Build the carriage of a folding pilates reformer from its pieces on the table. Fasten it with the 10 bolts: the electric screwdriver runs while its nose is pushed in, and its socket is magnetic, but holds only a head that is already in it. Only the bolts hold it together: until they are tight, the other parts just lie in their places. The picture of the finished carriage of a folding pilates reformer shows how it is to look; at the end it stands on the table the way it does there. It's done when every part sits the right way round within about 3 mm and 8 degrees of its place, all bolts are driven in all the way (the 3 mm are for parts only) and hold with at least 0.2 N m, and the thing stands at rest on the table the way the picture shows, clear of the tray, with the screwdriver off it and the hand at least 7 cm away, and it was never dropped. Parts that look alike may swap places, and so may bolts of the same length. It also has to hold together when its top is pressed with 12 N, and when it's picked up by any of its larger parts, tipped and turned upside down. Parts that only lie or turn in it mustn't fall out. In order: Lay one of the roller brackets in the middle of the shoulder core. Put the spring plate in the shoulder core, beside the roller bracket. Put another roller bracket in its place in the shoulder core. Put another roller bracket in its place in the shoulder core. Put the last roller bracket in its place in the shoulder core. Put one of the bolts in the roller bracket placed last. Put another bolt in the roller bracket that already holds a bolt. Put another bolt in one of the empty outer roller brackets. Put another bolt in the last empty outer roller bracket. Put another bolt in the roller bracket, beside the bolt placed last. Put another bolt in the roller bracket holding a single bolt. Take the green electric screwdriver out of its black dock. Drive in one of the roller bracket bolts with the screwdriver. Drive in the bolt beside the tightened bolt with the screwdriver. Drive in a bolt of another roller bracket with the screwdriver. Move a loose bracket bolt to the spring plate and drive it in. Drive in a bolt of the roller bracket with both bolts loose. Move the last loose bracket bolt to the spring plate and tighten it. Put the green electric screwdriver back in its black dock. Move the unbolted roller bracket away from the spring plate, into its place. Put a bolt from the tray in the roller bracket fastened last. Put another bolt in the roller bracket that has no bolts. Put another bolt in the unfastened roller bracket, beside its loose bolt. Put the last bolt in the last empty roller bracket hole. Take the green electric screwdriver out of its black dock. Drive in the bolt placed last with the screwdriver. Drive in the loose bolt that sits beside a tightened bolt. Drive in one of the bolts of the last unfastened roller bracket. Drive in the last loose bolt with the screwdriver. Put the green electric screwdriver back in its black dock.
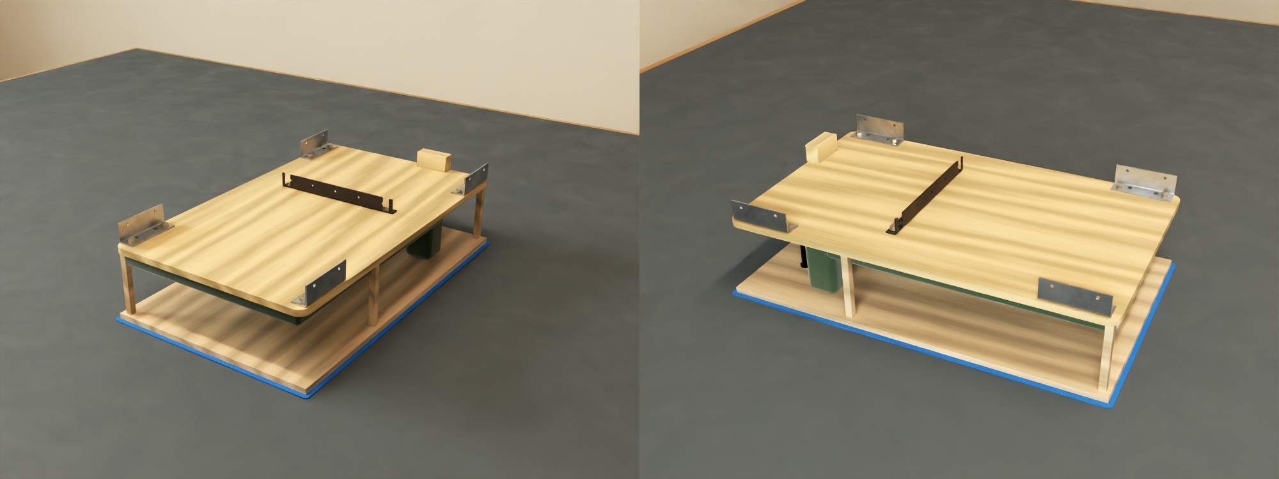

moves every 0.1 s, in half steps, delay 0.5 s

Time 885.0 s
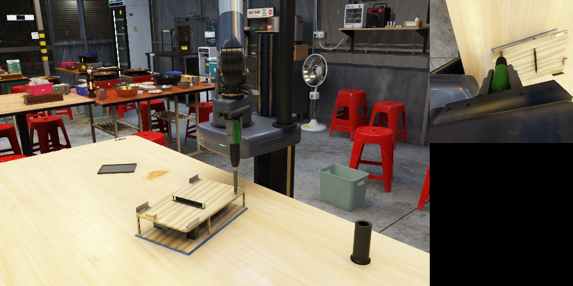C517 R512584529502600499445500417030e513459582

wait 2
R500500503499496501500
R500500503499476501500
R499500501500456500500
R497500500500446500500
R497500503500452500500
R499500501499498501500
R500500503500550500500
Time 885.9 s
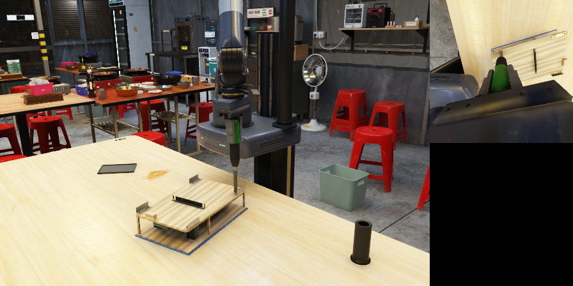C517 R512584529501600499448499415030e513459583

R499500501501574501500
R499498501501578501500
R500496500500578500500
R499496501500568500500
R499498501500518500500
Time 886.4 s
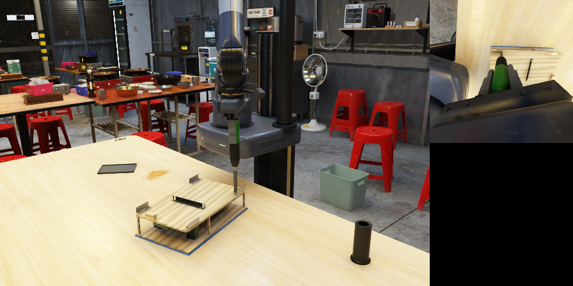C517 R512584529502600499468499405030e513459583

R499498501500468500500
R499498501499444501500
R499498501499446501500
R499498501499466501500
hold
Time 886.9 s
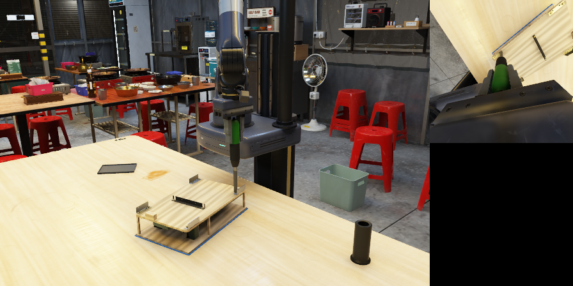C517 R512584529501600499419500442030e513459582

hold
hold
hold
hold
hold
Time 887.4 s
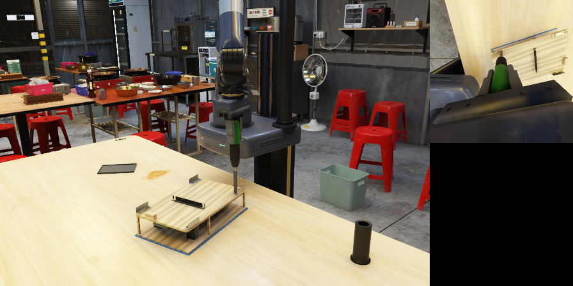C517 R512584529501600499444500417030e513459582

hold
R497500503
R497504503
R497506503
hold
R499504501
R500506503
hold
R497504503
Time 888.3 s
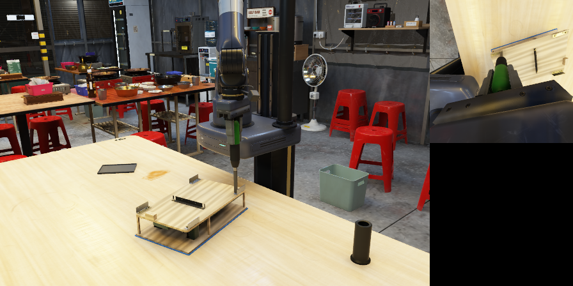C517 R512585529502600499444500417030e513459582

hold
R496506501
hold
R497506500
hold
R500506503
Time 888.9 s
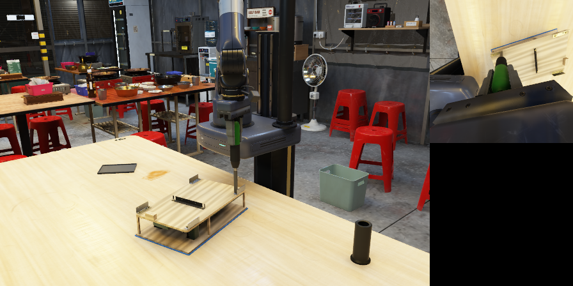C517 R512585530501600498444499417030e513460582

hold
R499504504
hold
R494506503
hold
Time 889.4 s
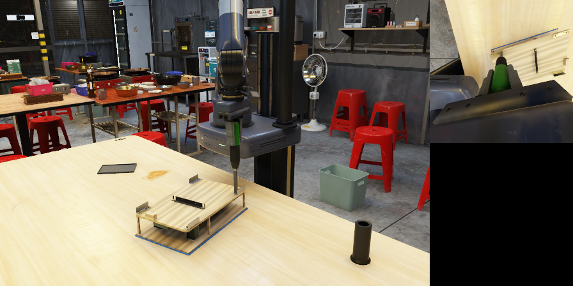C517 R512586529502600499444500417030e513460581

R497506500
hold
R500506500
hold
R497506503
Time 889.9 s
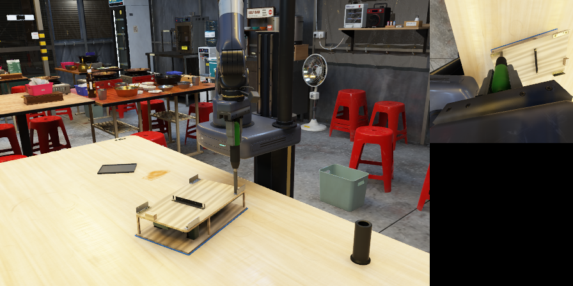C517 R512586530502600498444499417030e513460581

hold
hold
R499506501
hold
hold
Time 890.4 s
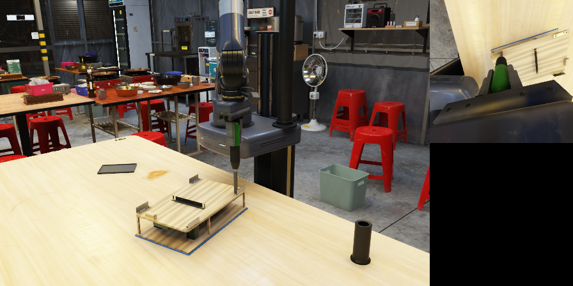C517 R512586529501600499444500417030e513460581

R497506503
hold
hold
R499506501
hold
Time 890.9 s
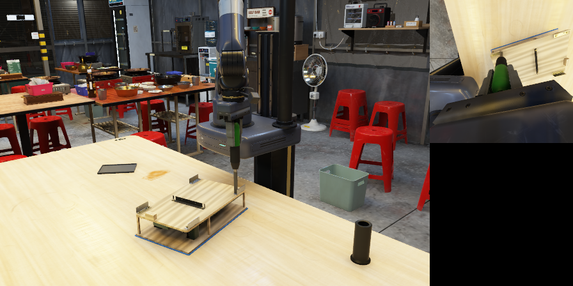C517 R512586529501600499444500417030e513460581

hold
R497506503
hold
hold
R497508503
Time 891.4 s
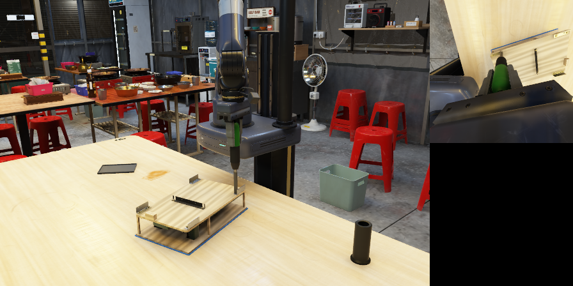C517 R512586530502600498444500417030e513460581

hold
R499506501
hold
hold
hold
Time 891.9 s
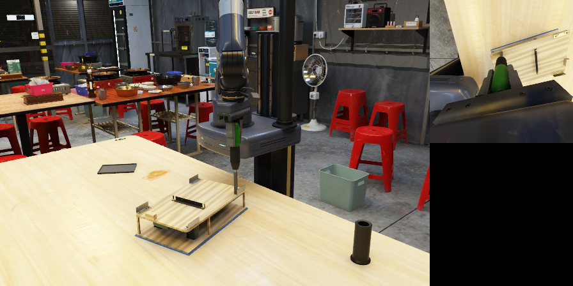C517 R512586530502600498444499417030e513460580

hold
hold
hold
hold
hold
hold
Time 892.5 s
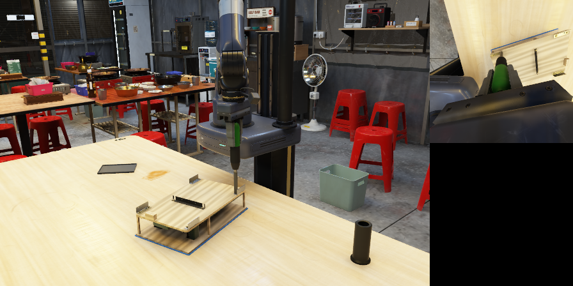C517 R512586529501600499444500417030e513460580

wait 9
R499504501
R497498503
R497490503
R493484496
R486476486
R475472469
R464478451
R451484436
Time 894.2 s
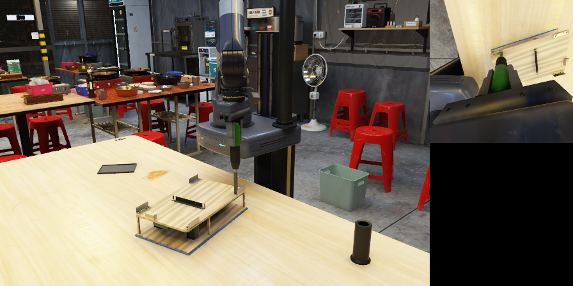C517 R512586529501600499444500417030e513460581

R443488424500500500500
R443492421
R443496421
R445498423500500503500
R443498421
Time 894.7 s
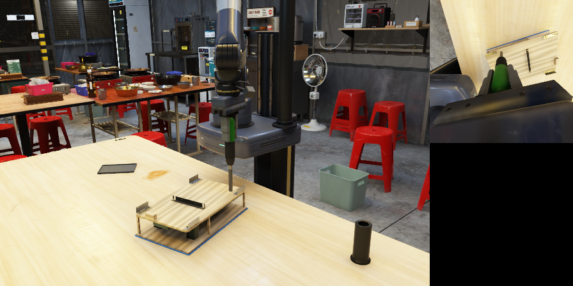C517 R506580521501600499444499417030e510461578

R447500426
R450502434
R461504448
R476506464500500500500
R489506480
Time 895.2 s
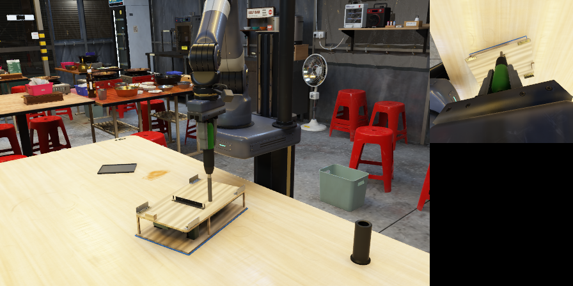C517 R492579501500600500444500417030e505467565

R496504493
R499502501
R501500504
hold
hold
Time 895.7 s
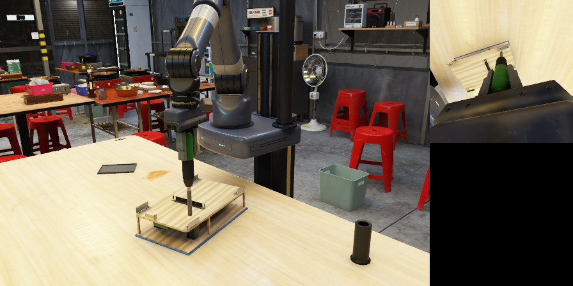C517 R480581484500600500444500417030e498476552

hold
hold
hold
hold
hold
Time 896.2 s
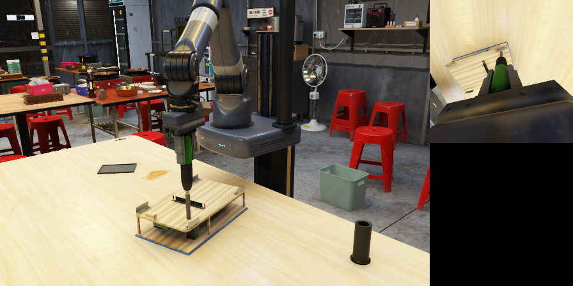C517 R480582483500600500444500417030e498477551

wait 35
R500498503
R501502507
R500504511
R500508511
R500510511
R501508507
R501504504
R500504503
R500502503
hold
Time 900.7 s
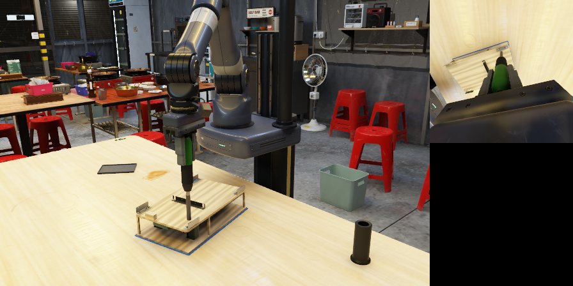C517 R480584485500600500444500417030e498477551

hold
hold
hold
hold
hold
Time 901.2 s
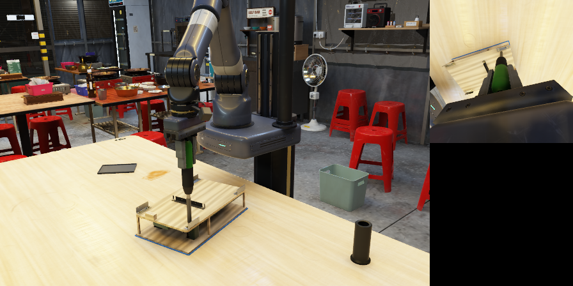C517 R480586485500600500444500417030e498477551

hold
R500498503
R499492501
R500486500501500499500
R501482496503500497500
R502484493506498494500
R500490486511498492500
R500496483514500492500
R502500487509500494500
R503500494504500496500
hold
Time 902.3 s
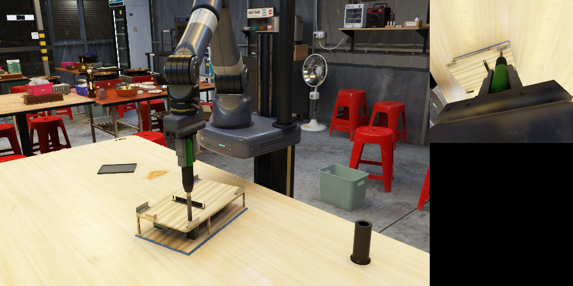C517 R480584485501600502444502417030e498477551

R501500501
hold
hold
hold
hold
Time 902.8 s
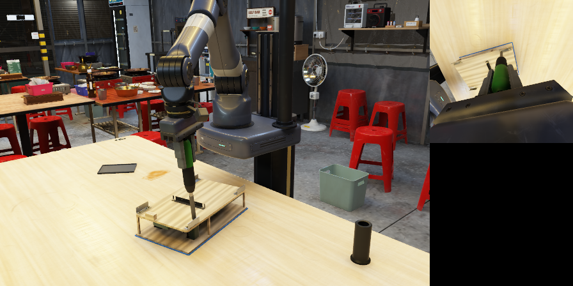C517 R481584481507599511445513417030e496483545

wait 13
R501496501
hold
hold
hold
hold
hold
hold
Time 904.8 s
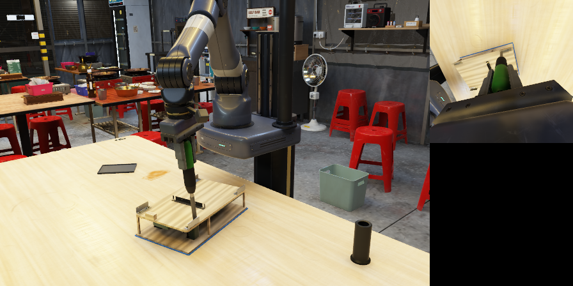C517 R481584481507599511445513417030e496483545

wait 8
R501502504
R501508504
hold
R500500503
R500498503
hold
hold
hold
hold
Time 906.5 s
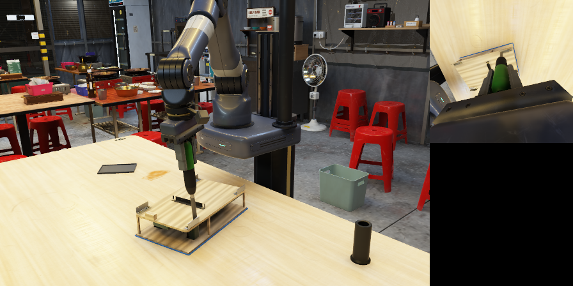C517 R481585481507599511445513417030e496484544

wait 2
R501500504500496500500
R501500504499478499500
R500500503497458494500
R500500503496446493500
R500502503496448493500
R500502503500494500500
R500500503503546506500
R500500503506572509500
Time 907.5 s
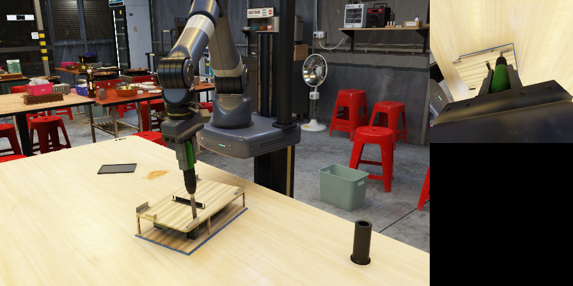C517 R481584481507599511455513411030e496483545

R499500501504578510500
R499500501504578510500
R499498501506572509500
R500496503503526503500
R500498503497472497500
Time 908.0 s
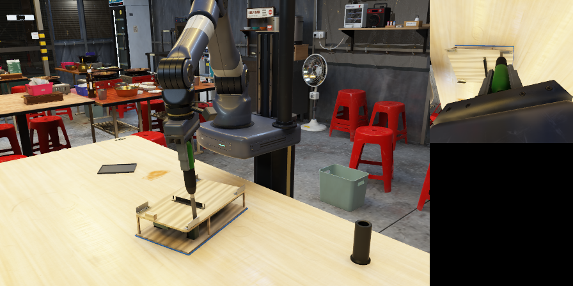C517 R481585481507599511465513407030e496483544

R501498504496446493500
R500498503496444493500
R500498503497462497500
hold
hold
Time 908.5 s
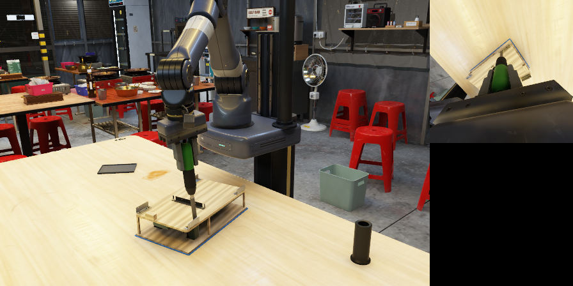C517 R481585481507599511419512443030e496484544

R500498503500500500500
hold
hold
hold
hold
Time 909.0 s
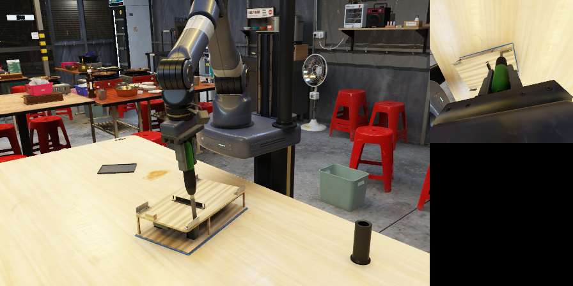C517 R481585481507599511446513417030e496484544

hold
R501498504
R501498507499500501500
R504498510496500504500
R507496513493500504500
R508496517491500506500
R510496519490500507500
R510496516491500506500
R505496511496500504500
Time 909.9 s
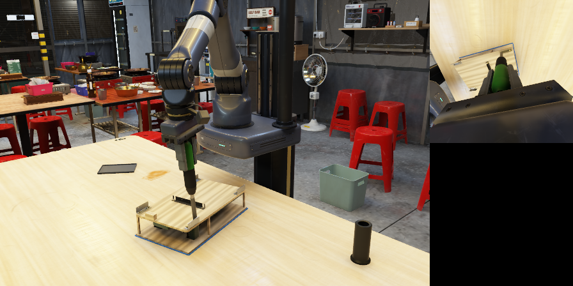C517 R481585481506599509446511417030e497482546

R503496506497500503500
hold
hold
hold
hold
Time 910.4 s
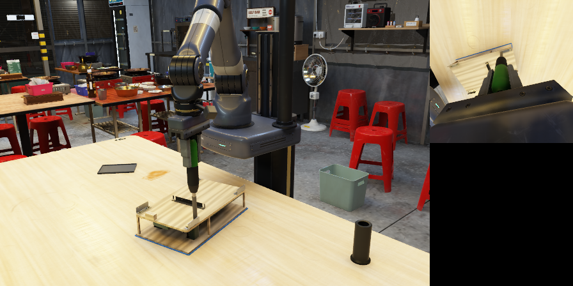C517 R484585485501600501445501416030e499477551

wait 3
R500498503
R500502503
R500506500
hold
R499506501
R500506503
R500506503
R500506503
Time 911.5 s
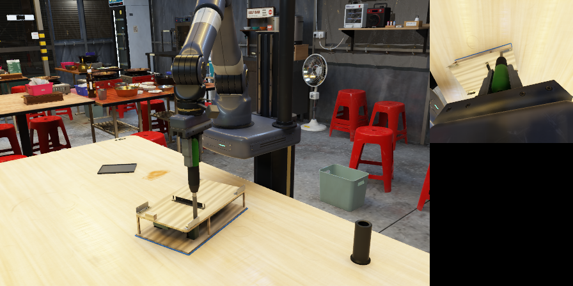C517 R484585485500600500445500416030e500476551

R500508503
hold
hold
R499506501
R499508501
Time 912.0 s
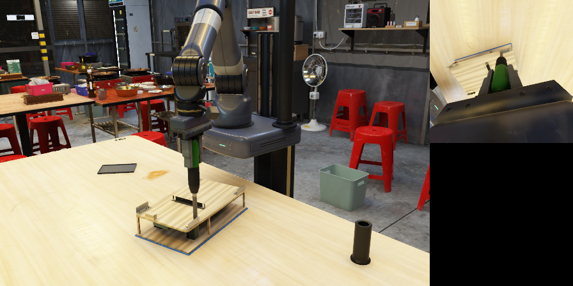C517 R484585485500600501445501416030e500477551

hold
hold
hold
hold
R500508503
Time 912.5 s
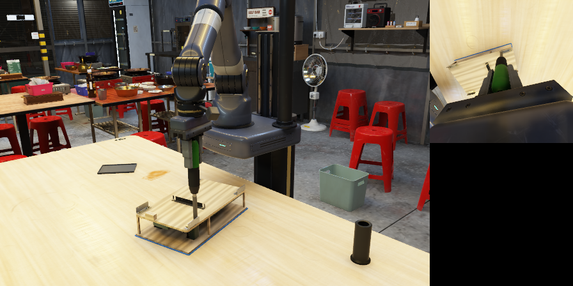C517 R484586485500600501445501416030e500477551

hold
hold
hold
hold
R499508501
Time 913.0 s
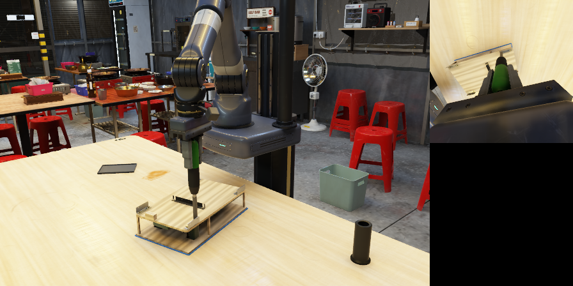C517 R484586485500600501445501416030e499477550

hold
hold
hold
R500508503
hold
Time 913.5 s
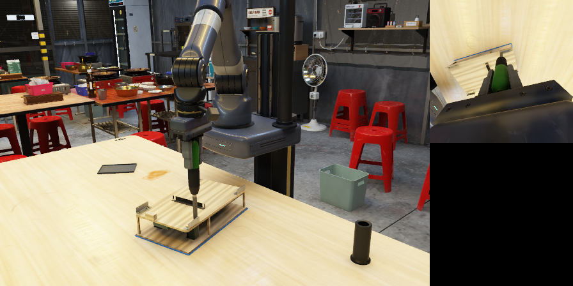C517 R484586485500600501445501416030e499477550

hold
hold
hold
hold
hold
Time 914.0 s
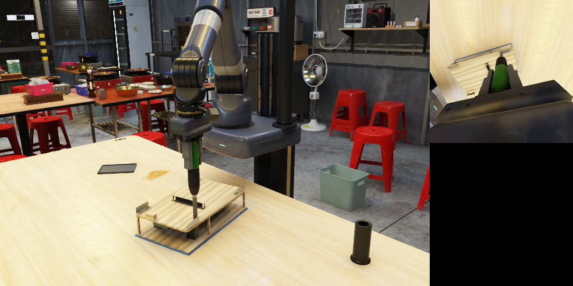C517 R484586485500600501445501416030e499477550

R499508501
hold
hold
R500508503
hold
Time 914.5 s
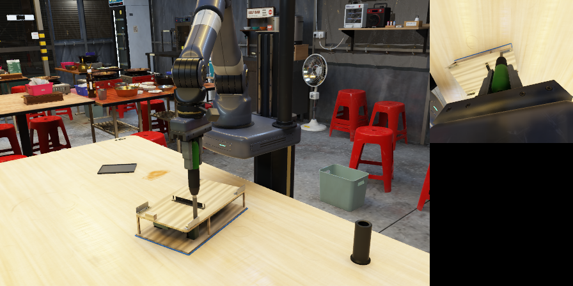C517 R484586485500600501445501416030e499477550

hold
hold
hold
hold
hold
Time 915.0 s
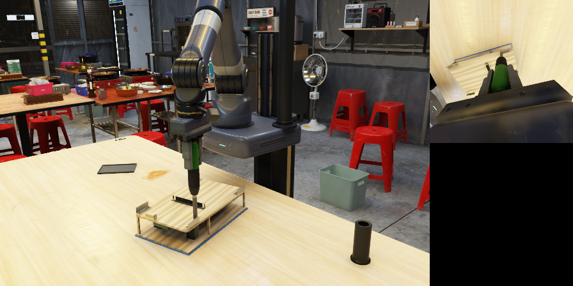C517 R484586485500600501446501416030e499477550

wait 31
R499506501
R499502501
R499496501
R499490504
R496486501
R494480497
R489478491
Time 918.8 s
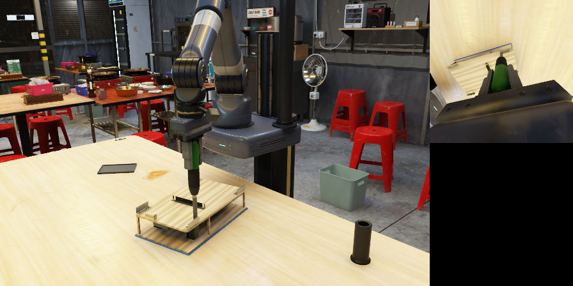C517 R484586485500600501445501416030e499477550

R486488488497502500500
R485496487
R487498490
R493496493499500501500
hold
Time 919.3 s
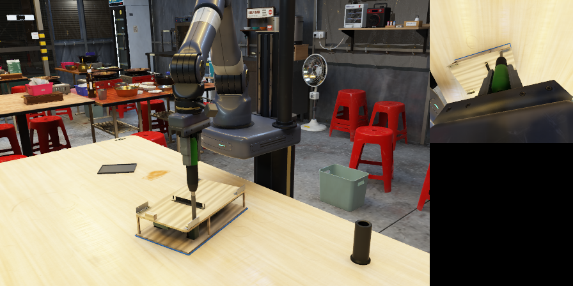C517 R483583484500600500445500416030e499477551

hold
hold
hold
hold
hold
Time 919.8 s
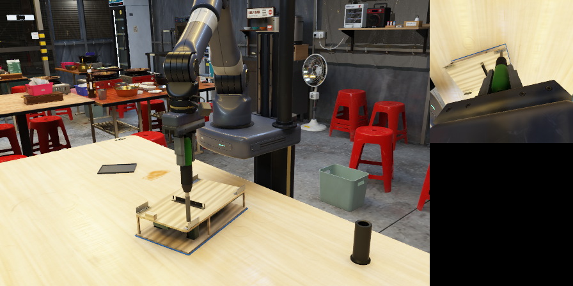C517 R480582481500600499445499417030e498478550

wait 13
R497496500
R496498496
R494500491
R492500489
R494498491
R497498497
R500498500
R501498501
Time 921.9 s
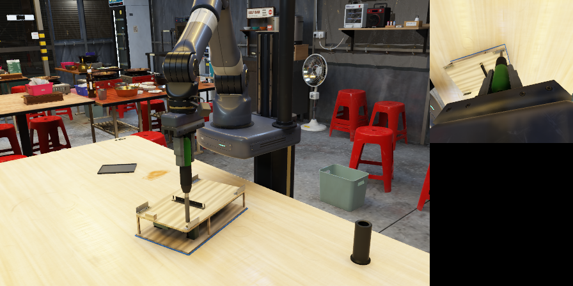C517 R479583480500600499445499417030e498479549

hold
hold
hold
hold
hold
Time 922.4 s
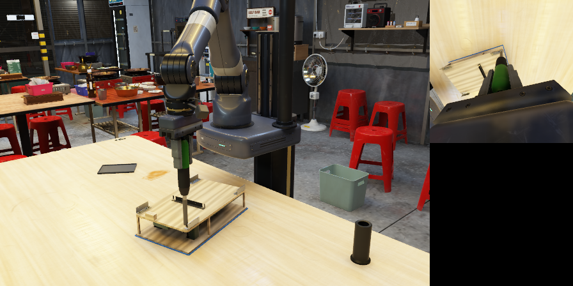C517 R478583478500600499445499417030e497480548

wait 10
R501498504
hold
R503498503
R503498503
hold
hold
hold
hold
hold
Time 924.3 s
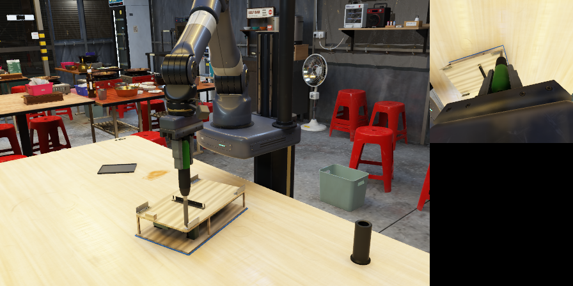C517 R479584478500600499445499417030e497480548

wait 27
R499496501
hold
hold
hold
R501496501
hold
hold
hold
hold
hold
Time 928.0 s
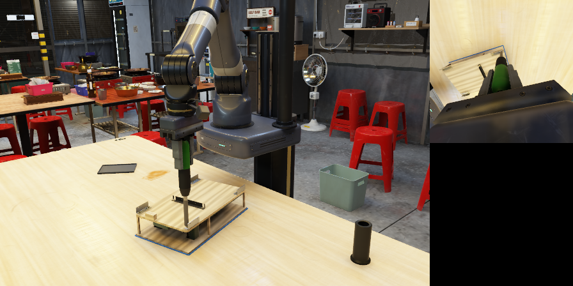C517 R479584478500600499445499417030e497480548

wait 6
R500502503
R500506506
R501504504
R501500501
R500498503
hold
hold
hold
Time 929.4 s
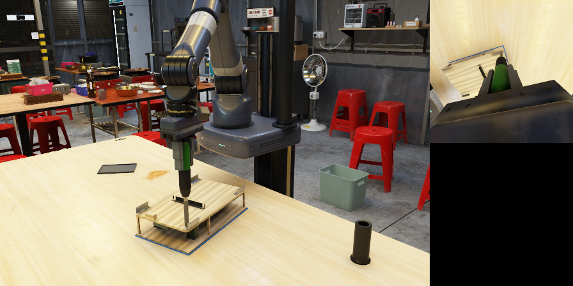C517 R479584478500600499445499417030e497480548

hold
R500496503
hold
hold
hold
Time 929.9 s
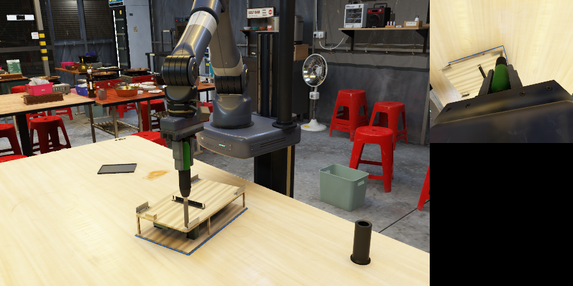C517 R479584478499600499445499417030e497480548

hold
R500500503
R500504503
R500506503
R500508503
hold
R500506503
R500508503
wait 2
